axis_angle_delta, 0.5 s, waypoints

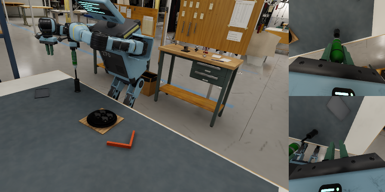R 444 -296 1048, -1 0 -100, 48 -88 -1, 16. L 356 -130 1042, 0 0 -100, -51 -86 0, 33. Base. Camera 1126 1044 1466, -74 -49 -47, -59 80 10

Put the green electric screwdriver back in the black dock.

right position: 0.0 0.0 0.0
left position: -0.1 0.2 -6.1; rotation: 0.44 -0.17 -0.88 0.1; gripper: 0.0
base: 0.0 0.0 0.0
